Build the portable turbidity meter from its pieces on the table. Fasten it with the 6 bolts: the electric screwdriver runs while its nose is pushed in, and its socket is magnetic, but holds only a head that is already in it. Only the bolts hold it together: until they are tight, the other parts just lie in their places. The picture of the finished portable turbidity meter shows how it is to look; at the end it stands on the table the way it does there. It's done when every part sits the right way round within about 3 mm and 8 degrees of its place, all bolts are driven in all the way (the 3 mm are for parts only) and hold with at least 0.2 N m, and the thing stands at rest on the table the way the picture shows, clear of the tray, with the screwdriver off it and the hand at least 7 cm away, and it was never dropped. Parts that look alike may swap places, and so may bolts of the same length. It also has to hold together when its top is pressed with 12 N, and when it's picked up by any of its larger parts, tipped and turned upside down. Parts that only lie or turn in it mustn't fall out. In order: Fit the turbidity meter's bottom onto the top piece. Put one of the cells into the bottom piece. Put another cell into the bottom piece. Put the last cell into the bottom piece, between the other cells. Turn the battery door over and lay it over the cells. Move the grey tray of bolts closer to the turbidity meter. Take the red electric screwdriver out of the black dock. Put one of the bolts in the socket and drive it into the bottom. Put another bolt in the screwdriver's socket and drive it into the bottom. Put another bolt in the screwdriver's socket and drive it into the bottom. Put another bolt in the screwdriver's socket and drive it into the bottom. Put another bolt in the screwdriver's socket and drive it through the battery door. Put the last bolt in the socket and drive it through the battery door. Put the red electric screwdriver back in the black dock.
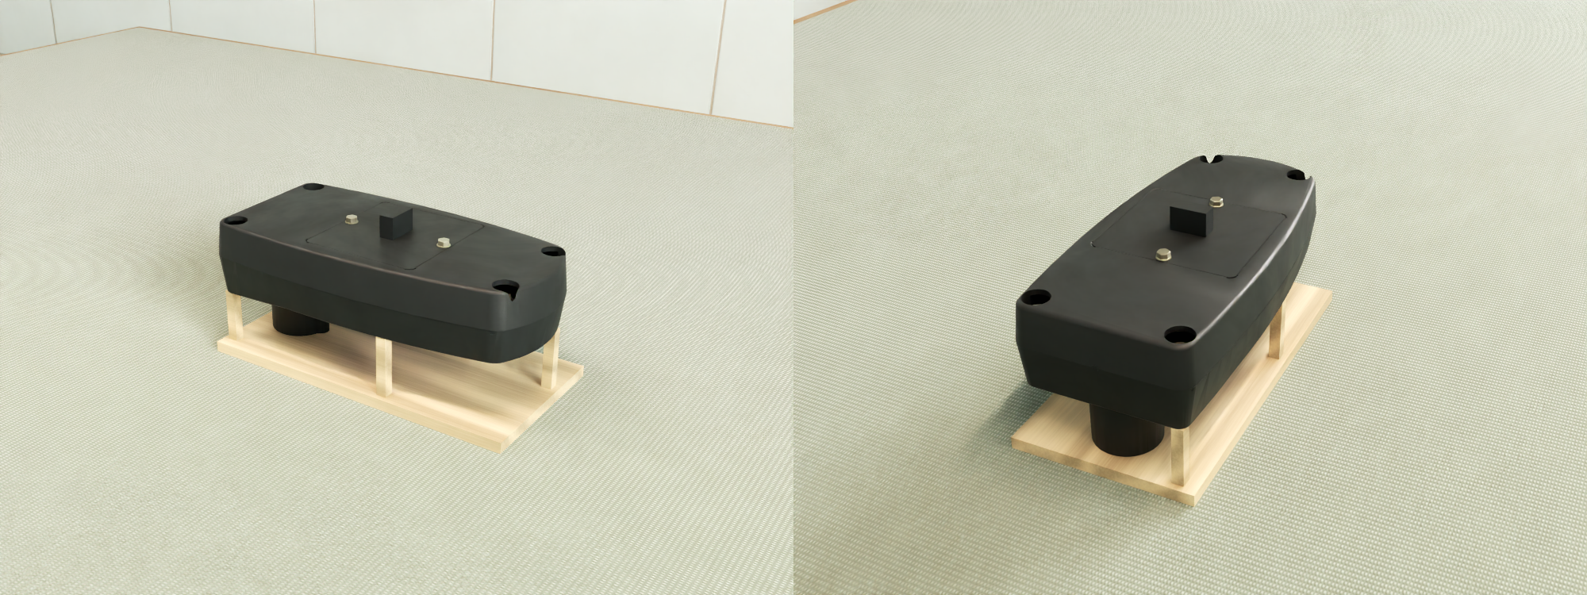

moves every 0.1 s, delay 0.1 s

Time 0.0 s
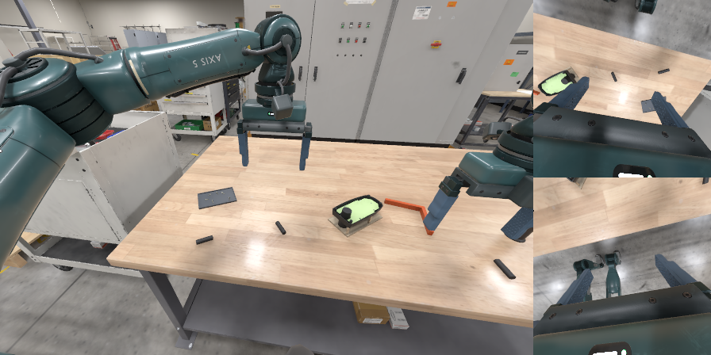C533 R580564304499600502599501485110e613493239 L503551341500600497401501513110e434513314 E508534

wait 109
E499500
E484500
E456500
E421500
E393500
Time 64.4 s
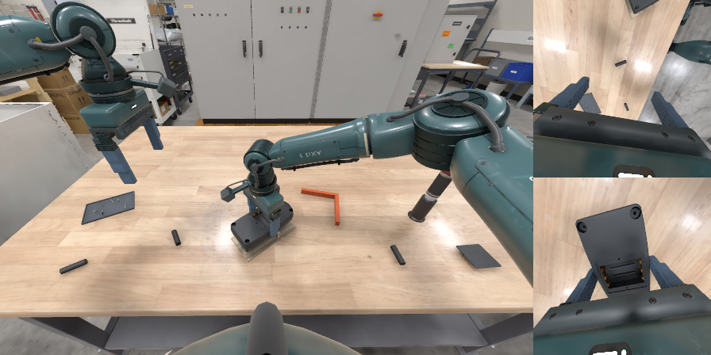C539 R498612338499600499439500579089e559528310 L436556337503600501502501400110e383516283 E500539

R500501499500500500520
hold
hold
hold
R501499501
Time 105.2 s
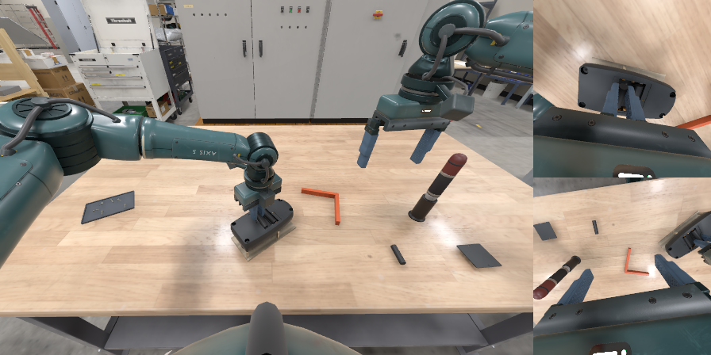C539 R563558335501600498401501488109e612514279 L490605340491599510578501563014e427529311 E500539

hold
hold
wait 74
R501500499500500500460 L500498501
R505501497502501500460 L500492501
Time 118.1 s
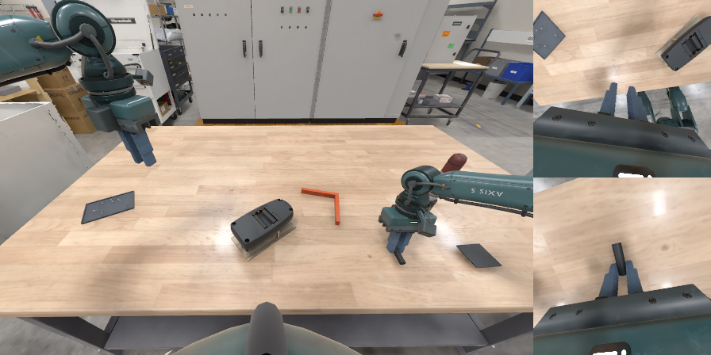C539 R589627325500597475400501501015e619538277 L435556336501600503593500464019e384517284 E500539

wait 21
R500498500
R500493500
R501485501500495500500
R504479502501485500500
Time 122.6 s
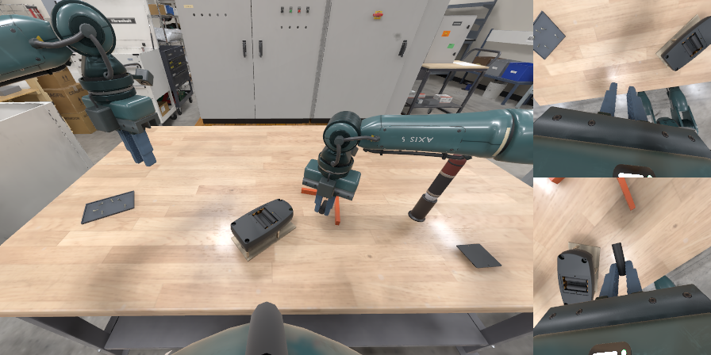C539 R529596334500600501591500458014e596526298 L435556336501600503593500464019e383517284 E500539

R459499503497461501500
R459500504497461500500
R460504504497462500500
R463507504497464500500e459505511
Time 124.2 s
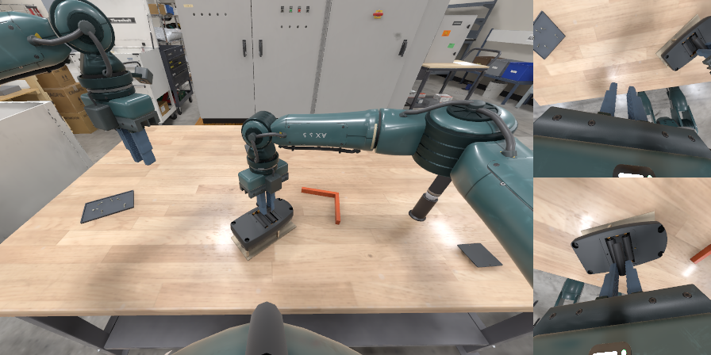C539 R498598335504600493580501560014e563531310 L434555336501600503593500464019e384517284 E500539

R500501500
R501504500
R502508500
R502513500
R501516500
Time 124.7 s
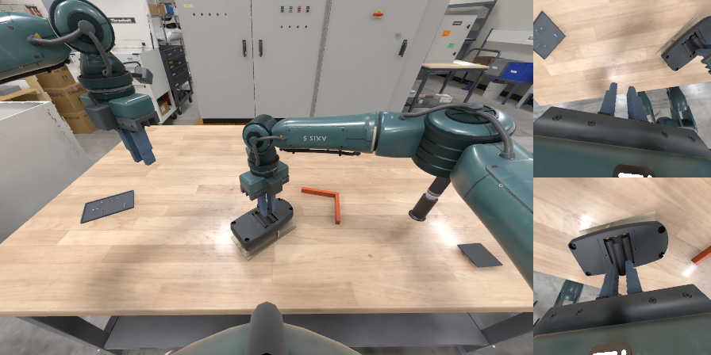C539 R499600335504600493580501560014e563532310 L434555336501600503593500464019e384517284 E500539

R500514500
R500510500
R500507500
R500505500
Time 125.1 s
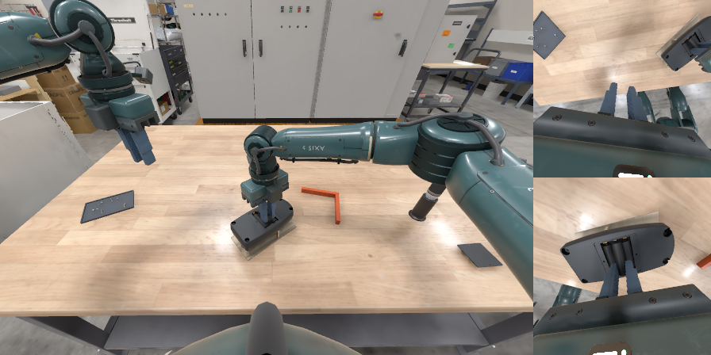C539 R499606335504600493580501560014e563535311 L434555336501600503593500464019e384517284 E500539

R500503500
R500501500500500500514
R500500500500500500505
hold
hold
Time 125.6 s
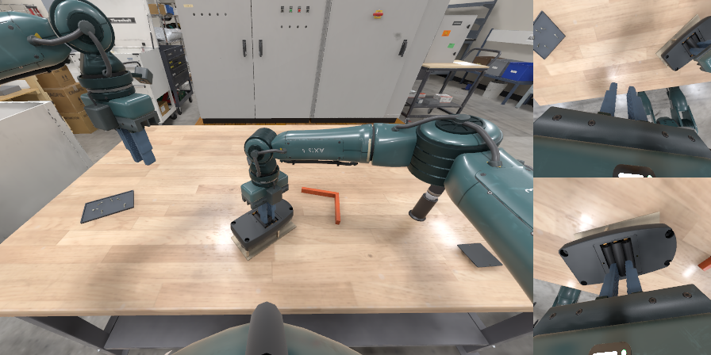C539 R499607335504600493580501561014e563536311 L434555336501600503593500464019e384517284 E500539

hold
hold
hold
hold
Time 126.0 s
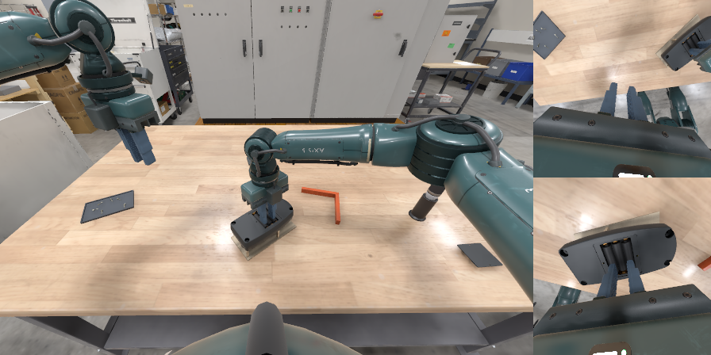C539 R499607335504600493580501561019e563535311 L434555336501600503593500464019e384517284 E500539

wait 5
R500498500
R501492500
R499490502502500501489
R495495507506500504500
R494500508507500505500
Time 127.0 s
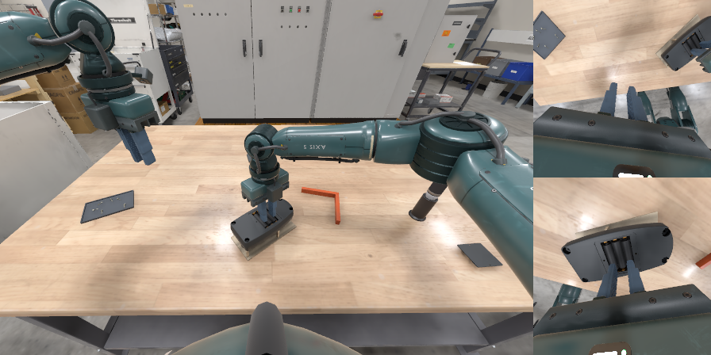C539 R499604335503600494580501560018e564534311 L434555336501600503593500464019e384517284 E500539

R496501505
hold
R499501500500500501500
hold
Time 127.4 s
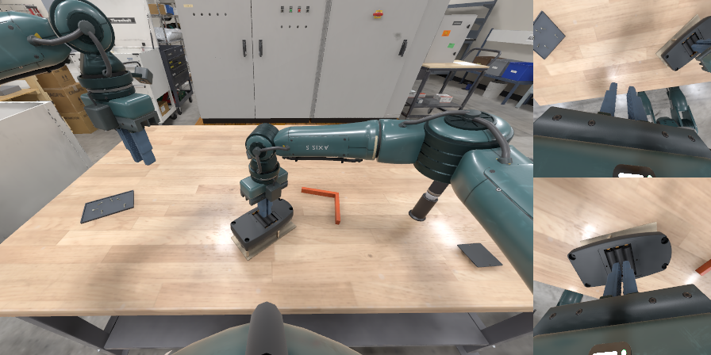C539 R497604337499600501580500560006e565534310 L434555336501600503593500464019e384517284 E500539

hold
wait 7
R500501500
R500503500
R500504500
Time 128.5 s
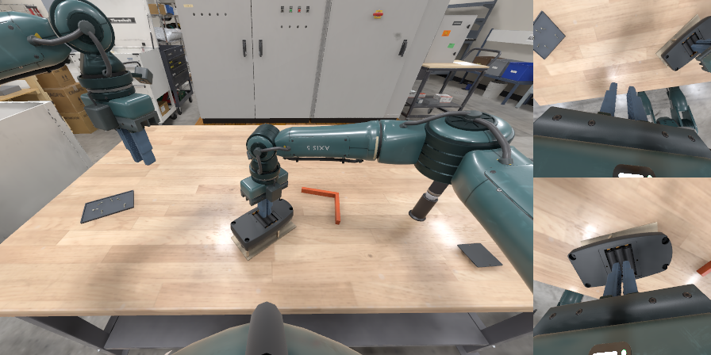C539 R497605337498600501580501560006e565534310 L434555336501600503593500464019e384517284 E500539

R500504500
R500504500
R500505500
R500505500
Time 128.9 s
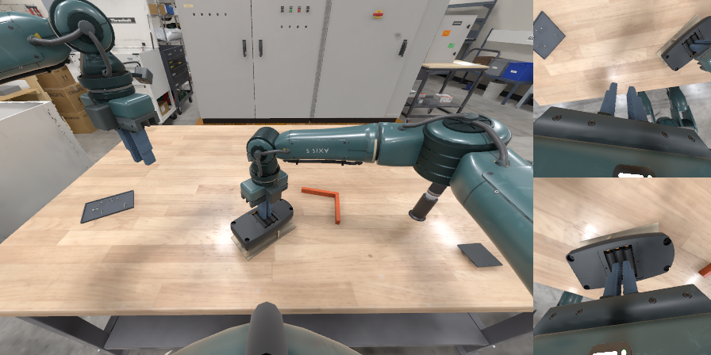C539 R497606337498600501580501560006e565535310 L434555336501600503593500464019e384517284 E500539

R499505500
R499505500
R499506500
R499506500
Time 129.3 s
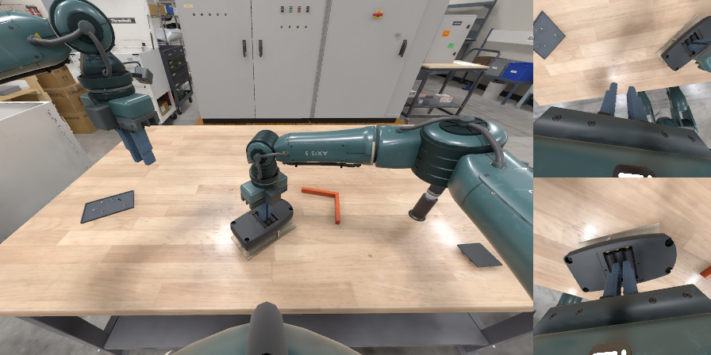C539 R497608338498600501580501560006e565536311 L434555336501600503593500464019e384517284 E500539

R500500500
hold
hold
hold
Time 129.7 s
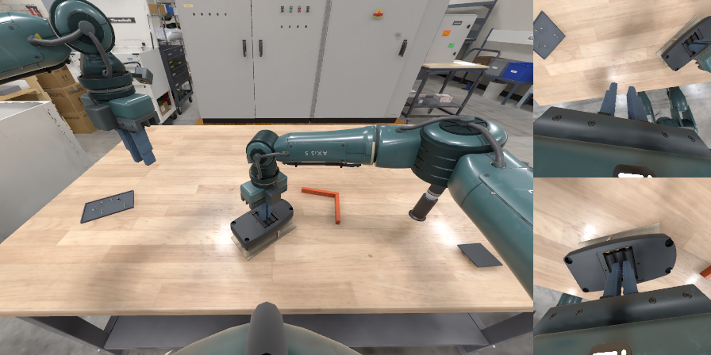C539 R497608337499600501580501560006e565536310 L434555336501600503593500464019e384517283 E500539

hold
hold
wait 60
R500498500
R500492500
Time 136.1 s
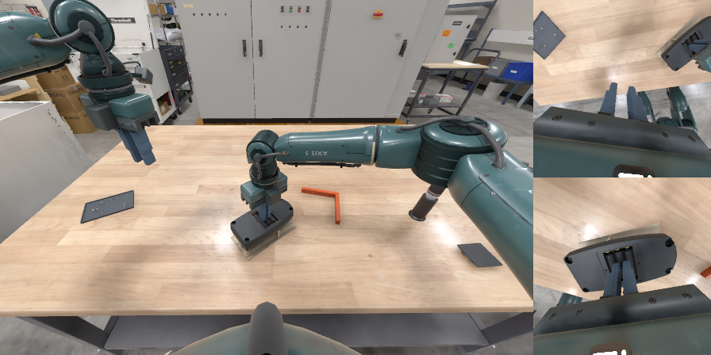C539 R497608337498600501580501560006e565536311 L434555336501600503593500464019e384517284 E500539

R502486500500501500540
R506482499500502500540
R517482498500505500540
R532487497500509500540
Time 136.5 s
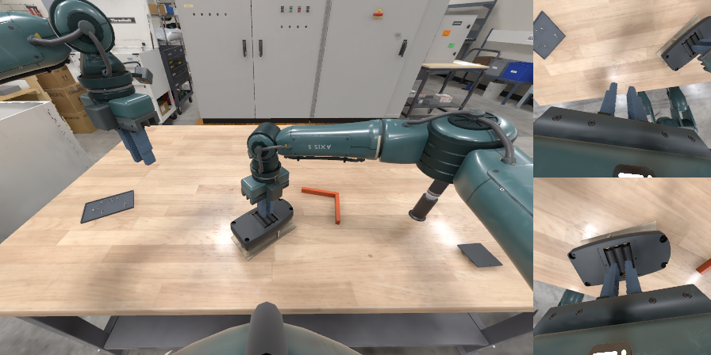C539 R498603337498600501581501559017e566533310 L434555336501600503593500464019e384517284 E500539

R543492495500513500540
R548497493500515500540
R549499493500516500540
R550499494500517499539
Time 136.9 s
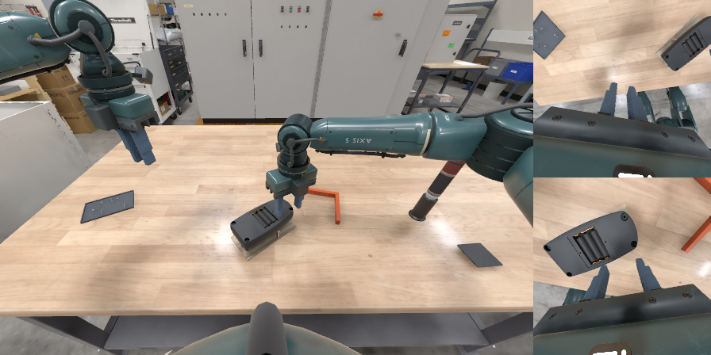C539 R514599335498600502590501544053e583531305 L434555336501600503593500464019e384517284 E500539

R550500494499517499500e539496478
R549501493499518500500
R548501493500519500500
R548502493500520499500
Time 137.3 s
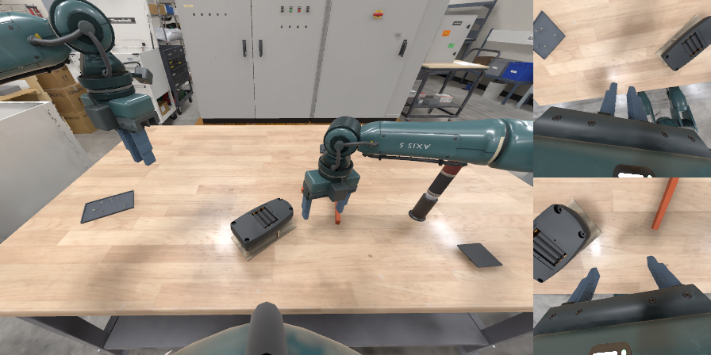C539 R535599332499600502598501519089e600530295 L434555336501600503593500464019e384517284 E500539

R549503493499521500500
R549502493500522500500
R549502493500523499500
R549503493500524499500e523502468
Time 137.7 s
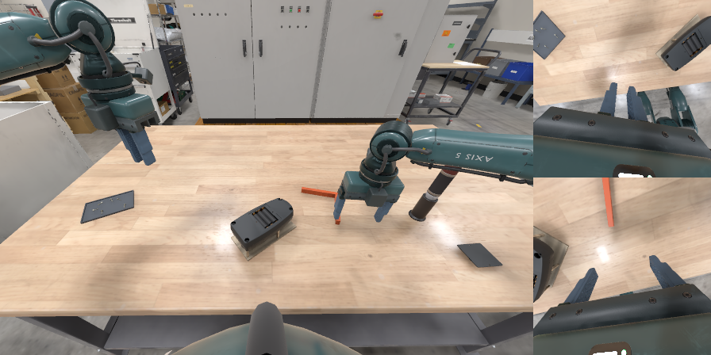C539 R556599329499600502599501487092e615532282 L434555336501600503593500464019e384517284 E500539

R549505493500525500500
R548504494500526500500
R549504494499528500500
R549505494500530500500
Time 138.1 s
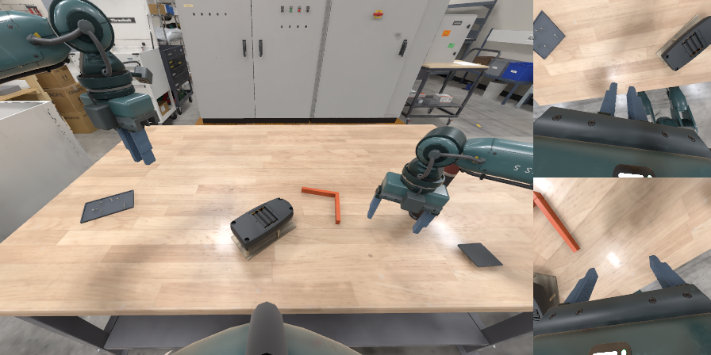C539 R577601327500600502587501451092e624534268 L434555336501600503593500464019e384517284 E500539

R549505493500532499500
R550504493500534499500
R548504493500537500500
R547506493500539500500
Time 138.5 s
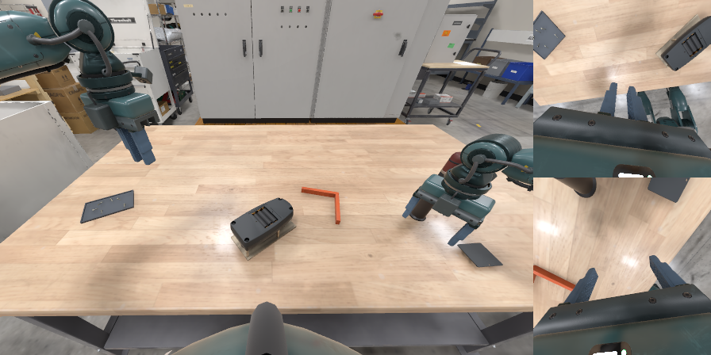C539 R599603325501600502554501416092e629537255 L434555336501600503593500464019e384517284 E500539

R544507493500540500500
R539506494500540499500
R534505495500540499500
R529506496500541500500
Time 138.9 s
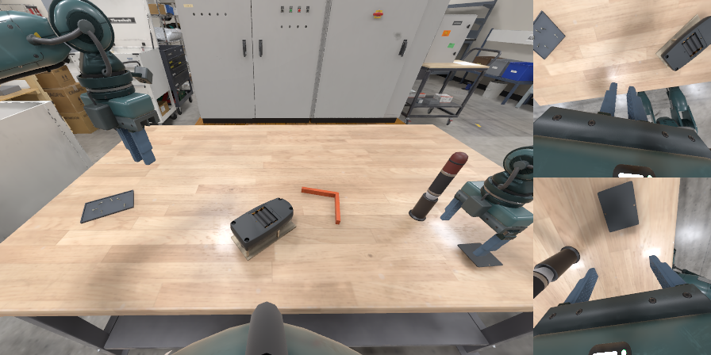C539 R619605323502600501497501400092e631539247 L434555336501600503593500464019e384517284 E500539

R525507497500541500500
R522506498500540499500e500497499
R518506498500540499500
R514506498500541500500
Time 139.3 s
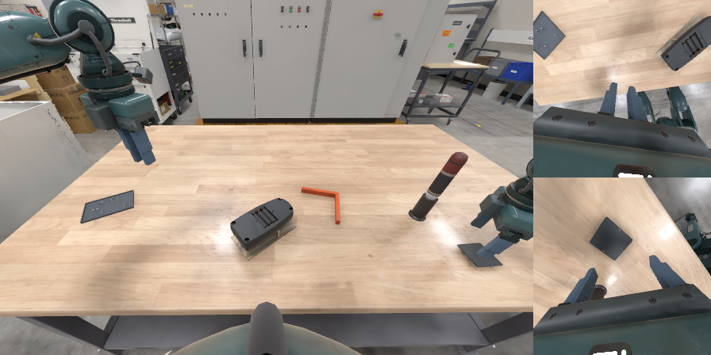C539 R632609322502600499439500421092e631540245 L435555336501600503593500464019e384517284 E500539

R511507499500540500500
R509506499500538500500
R507505499500532500500
R505503499500523500500
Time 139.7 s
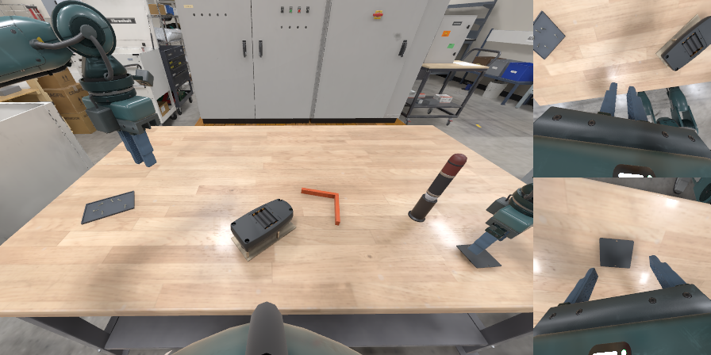C539 R638612321501600498405500469092e631540245 L434556336501600503593500464019e383517284 E500539

R503502500500513500500
hold
R500500500500501499500
hold
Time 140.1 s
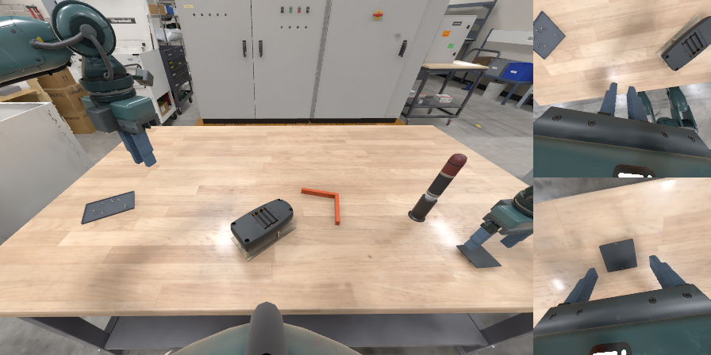C539 R640613320500600498400500491092e631541246 L434556336501600503593500464019e383517284 E500539

hold
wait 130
R500503500
R501507499
R502513499
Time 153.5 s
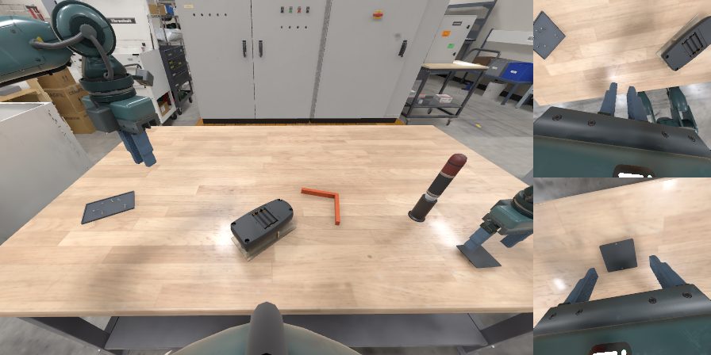C539 R640613320501600498400501492092e631541246 L434556336501600503593500464019e383517284 E500539

R503519499500501501500
R503519500
R503516499
R501512499
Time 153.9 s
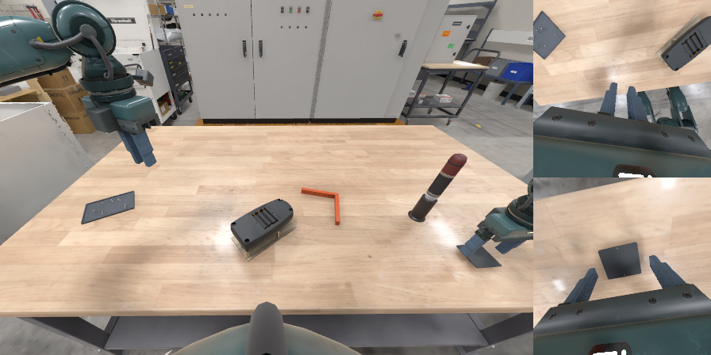C539 R641620320500600498400500493092e631542247 L434556336501600503593500464019e383517284 E500539

R500510500
R499507501
hold
hold
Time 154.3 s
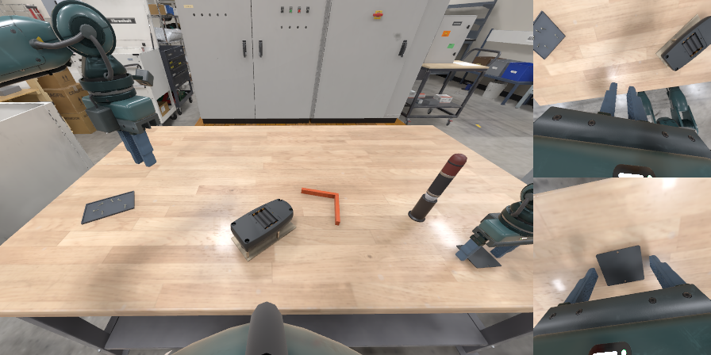C539 R641625320500600498400500492092e631542248 L434556336501600503593500464019e383517284 E500539

R500500500501500500460
R501500500501500500460
R501500500500500500462
R500499500
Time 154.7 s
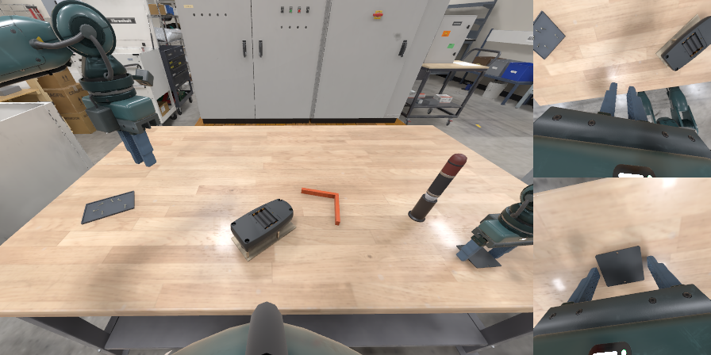C539 R641625320500600499400500492080e631542248 L434556336501600503593500464019e383517284 E500539

hold
hold
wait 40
L500500500500500500509
R500496500 L496499502502502500500
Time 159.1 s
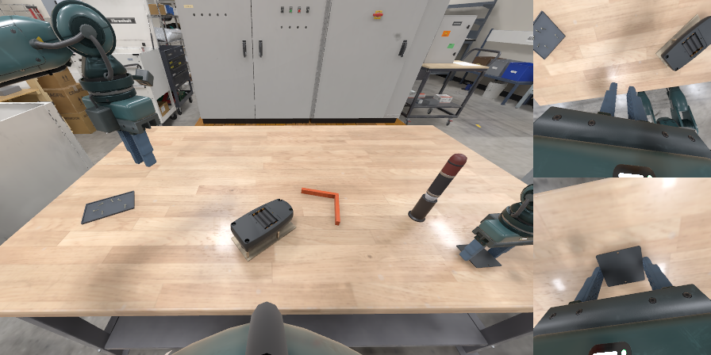C539 R641625320500600498400500492069e631542248 L434556336501600503593500464019e383517284 E500539

R501489500 L490497506504504500500
R505481503501500502500 L481494512509510500500
R509475509503499506500 L473493518516517500500
R505468515505497511500 L477494518522523499500
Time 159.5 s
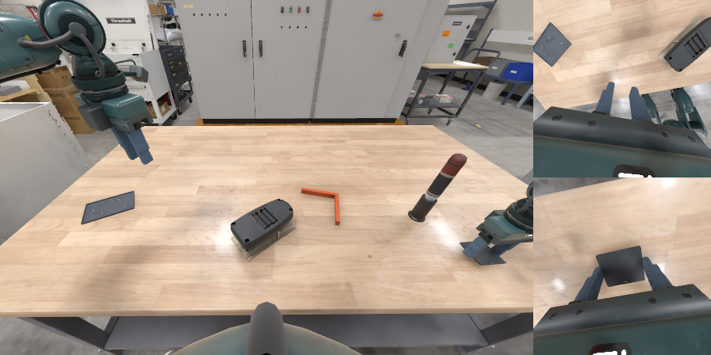C539 R642620320499600499400499493069e631542247 L430555339501600510590503457028e381518281 E500539

R496461518506495515500 L488496514525527496500
R482460517507494518500 L501499509526529493500
R468464514508494519500 L511502503526529491500
R458469511507494518500 L520504498525529488500
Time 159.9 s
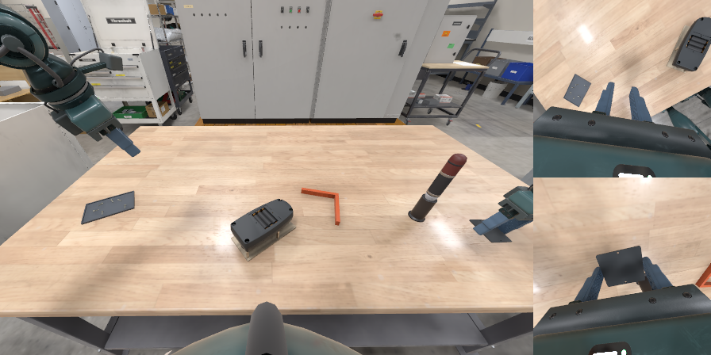C539 R640605327478597507403479485069e630540249 L425553345518590541568519429028e371526268 E500539

R453472508506495518500 L528506494523530485500
R451476505505495517500 L536508490521530482500
R450479503505495516500 L543509486519530479500
R449481502504496516500 L547509483516529478500
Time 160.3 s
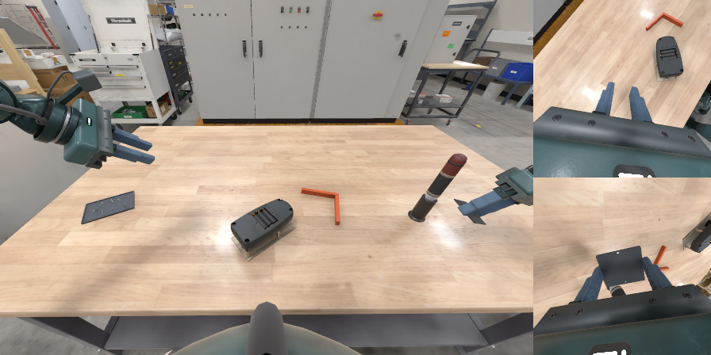C539 R620592332453587514413457474069e631540247 L437555343556564552538535415028e365536254 E500539

R448483501504496515500 L548509481513527477500
R450485500504496514500 L548510480510524478500
R451485500503496514500 L547511478508522480500
R452486500503496514500 L546512478505520482500
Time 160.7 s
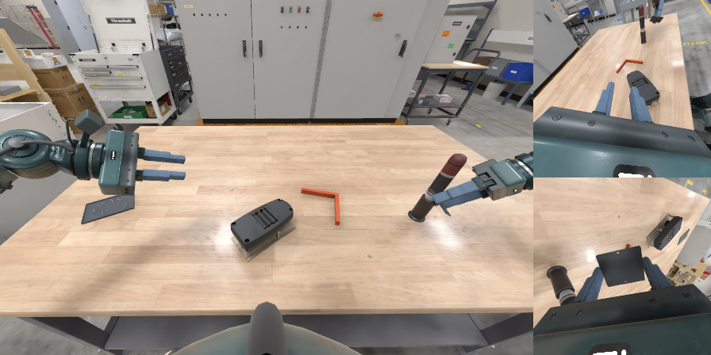C539 R597584332434573515427441466069e631540246 L457559335589531532516544412028e365541255 E500539

R451487499503496514500e499498503 L544512479504518483500
R451486498502497514500 L542511480503515486500
R450487497502497513500 L540510481502513488500
R450489497502497513500 L532508485501510491500
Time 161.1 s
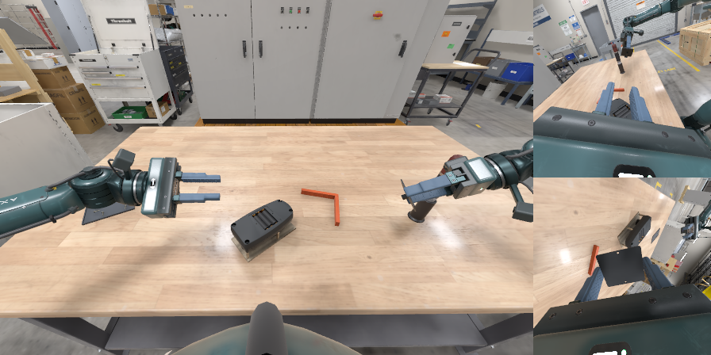C539 R575579332419558514442429459069e631541247 L476565325599506508504547412028e370552266 E500539

R450490498502496513500 L521505490500506495500
R450491496502496512500e496501515 L510502495500503498500
R450491495502497512500 L503501498
R450492494501497512500
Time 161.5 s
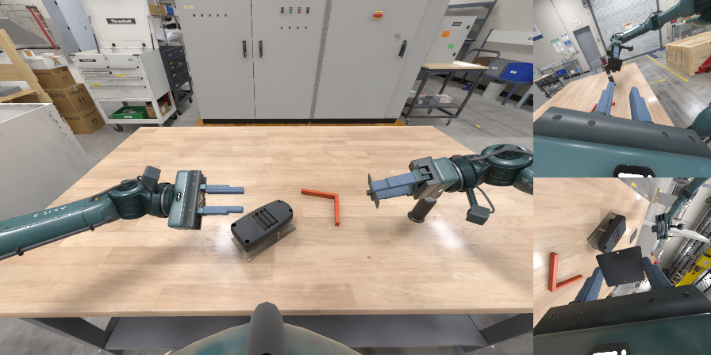C539 R552575331409541510459421454069e630543252 L486568321600497498499547412028e374559272 E500539

R451494493501497512500e494505520
R450495492501497511500
R450495491501497511500
R450497490501497511500
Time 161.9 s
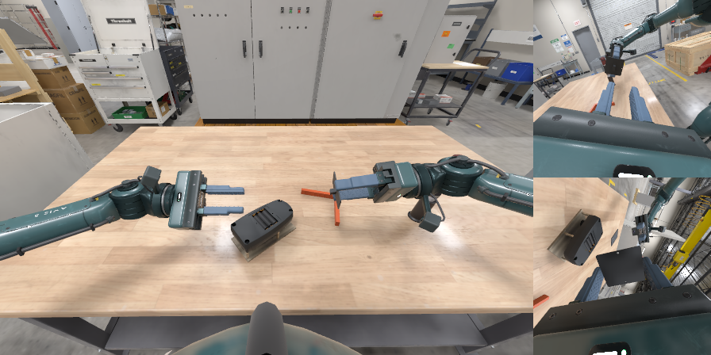C539 R530571328403525507475416451069e627544261 L486567320600497498499548412028e374559272 E500539

R451499489501497511500
R453500489500498510500
R457500490500498509500e483520523
R467500491500498507500
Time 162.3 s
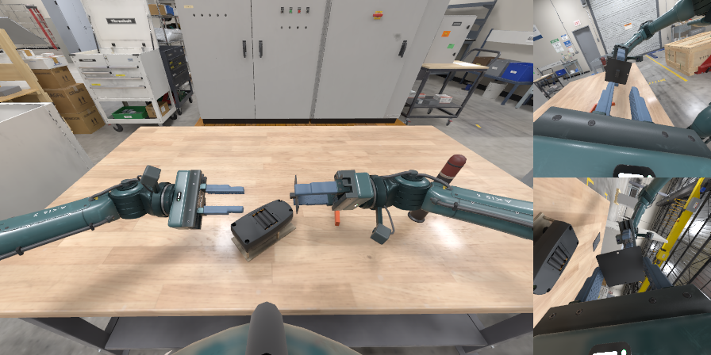C539 R508570324400509502491414450069e621552272 L486567320600497498499548412028e374559272 E500539

R478501493500499505500
R489500496
hold
hold
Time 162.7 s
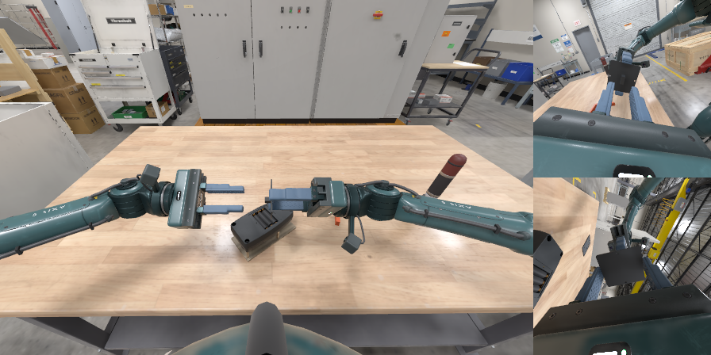C539 R497569321400501501499414449069e616557277 L486567320600497498499548412028e374559272 E500539

R500500501
hold
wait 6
L501500500
L505500500
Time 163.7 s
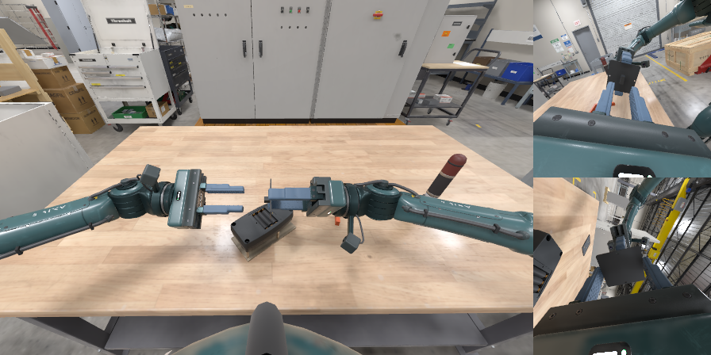C539 R497569321400501501499414449069e616557278 L486567320600497498499548412028e374559272 E500539

L511501499500500499500
L519502499
L525502500e512505517
L522500500
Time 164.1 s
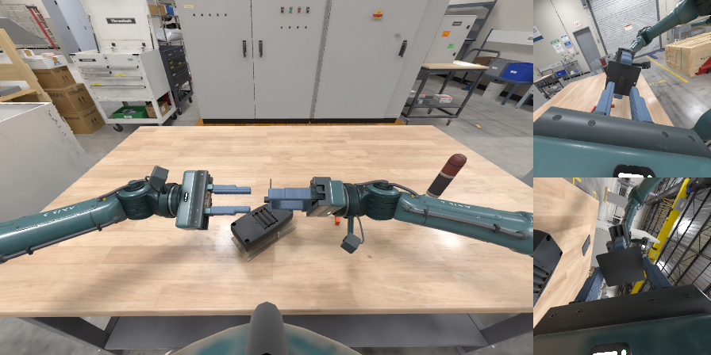C539 R497569321400501501499414449069e616557278 L490567320600496498500548412028e377561275 E500539

L516499500499500499500
L508500499
L502500500500500500500
hold
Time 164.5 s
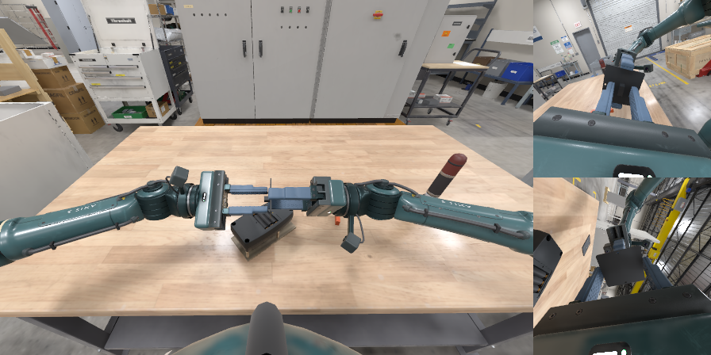C539 R497569321400501501499414449069e616557278 L498567320600495497500547412028e380562280 E500539

L500500500
hold
hold
L501500500
L502500501
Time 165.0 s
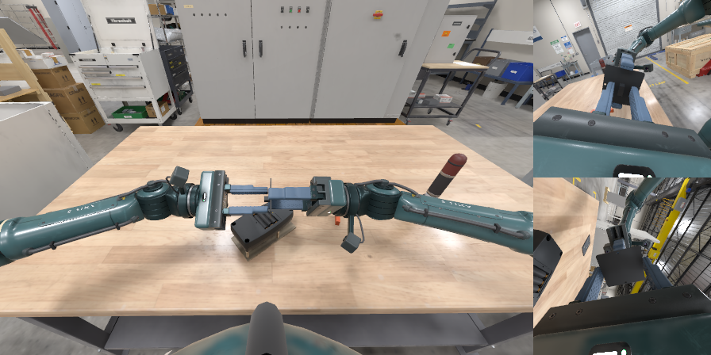C539 R497569321400501501499414449069e616557278 L498567320600495497500547412028e380562280 E500539

L503501501500501501500
L504500501
L503500501500500500500
R500500500 L500500500500500500500
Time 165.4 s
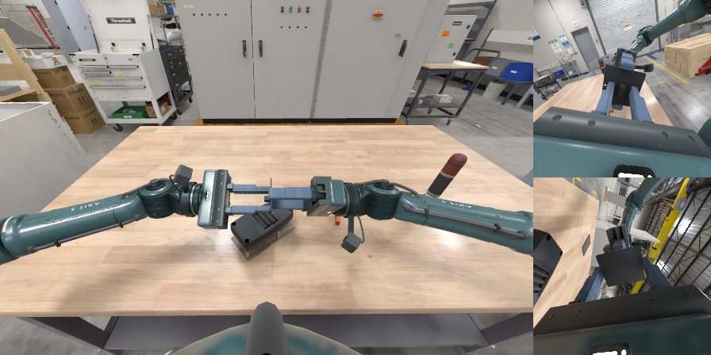C539 R497569321400501501499414449069e616557278 L499567320600496496499547412028e381561281 E500539

hold
hold
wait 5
L500501500500500500472
hold
